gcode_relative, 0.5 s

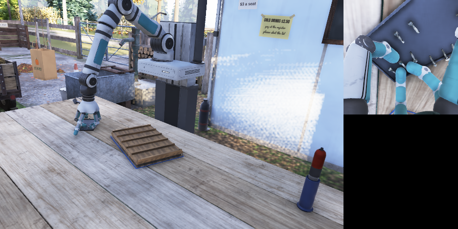R 572 -26 764, 4 -4 -100, -72 69 -5, 19, tips 0 -18 132, 112 -36 129, 10 14 133, -10 14 132, -113 -37 129. Base. Camera 1206 1059 1293, -72 -60 -34, -65 75 5

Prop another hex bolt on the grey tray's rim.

G91 G1 X0.0 Y0.0 Z0.0 A0.0 B0.0 C0.0 S8.4
M100 (thumb) 0.0 5.0 0.1
M100 (middle) -2.9 -4.8 0.2
M100 (ring) 3.0 -4.1 0.0
